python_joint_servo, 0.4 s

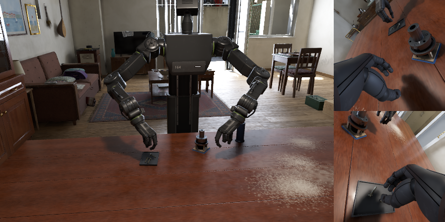R joints 40 46 -50 80 79 -54 -36, 556 -245 62, -3 -2 -100, 62 79 -3, 14, tips 13 26 104, 19 53 105, 5 53 105, -8 34 56, -18 33 50. L joints 58 29 -72 69 88 -51 -44, 580 89 71, 0 0 -100, -34 94 0, 40, tips 12 -13 104, 20 -65 105, 5 -66 105, -8 -34 56, -18 -32 50. Torso joints 750. Base. Camera 1563 -241 582, -94 7 -33, 8 100 -1
right.servo_j([0.702, 0.803, -0.869, 1.389, 1.374, -0.946, -0.632])
right.gripper.move(0.014)
right.move_thumb(0.013, 0.026, 0.104)
right.move_index(0.019, 0.053, 0.105)
right.move_middle(0.005, 0.053, 0.105)
right.move_ring(-0.008, 0.034, 0.056)
right.move_little(-0.018, 0.033, 0.050)
left.servo_j([1.006, 0.513, -1.255, 1.202, 1.538, -0.897, -0.759])
left.gripper.move(0.040)
left.move_thumb(0.012, -0.013, 0.104)
left.move_index(0.020, -0.065, 0.105)
left.move_middle(0.005, -0.066, 0.105)
left.move_ring(-0.008, -0.034, 0.056)
left.move_little(-0.018, -0.032, 0.050)
torso.move(0.750)
base.move(0.000, 0.000, 0.000)

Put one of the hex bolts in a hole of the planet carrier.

right.servo_j([0.695, 0.796, -0.862, 1.331, 1.399, -0.937, -0.702])
right.move_index(0.020, 0.053, 0.105)
right.move_ring(-0.008, 0.034, 0.055)
left.move_thumb(0.013, -0.013, 0.104)
left.move_index(0.020, -0.066, 0.105)
left.move_ring(-0.008, -0.034, 0.055)
